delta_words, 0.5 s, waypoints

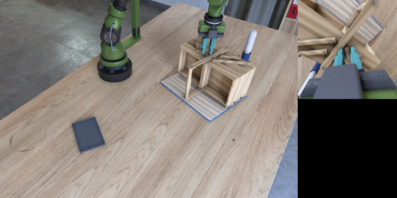R 244 576 898, -1 100 1, -100 -1 6, 20. Camera 1533, 0 69 72, 100 -1 0

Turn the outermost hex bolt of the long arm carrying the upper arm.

R up 12 away 6 ccw 3
